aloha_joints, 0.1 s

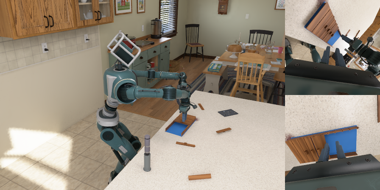R joints 103 40 -119 95 -82 69 91, 489 -214 88, 1 -1 -100, -65 -76 0, 22. L joints 77 18 -72 60 -64 80 32, 536 -15 177, -25 -69 -68, -1 -70 71, 17. Torso joints 341. Base. Camera -147 -1762 985, 18 90 -39, 98 -20 0
[1.342, 0.306, -1.251, 1.052, -1.117, 1.392, 0.552, 0.16, 1.790, 0.706, -2.073, 1.655, -1.434, 1.205, 1.594, 0.20, 0.341, 0.000, 0.000, 0.000]

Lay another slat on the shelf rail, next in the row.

[1.344, 0.306, -1.250, 1.051, -1.117, 1.393, 0.553, 0.16, 1.811, 0.839, -2.091, 1.707, -1.459, 1.215, 1.481, 0.20, 0.341, 0.000, 0.000, 0.000]
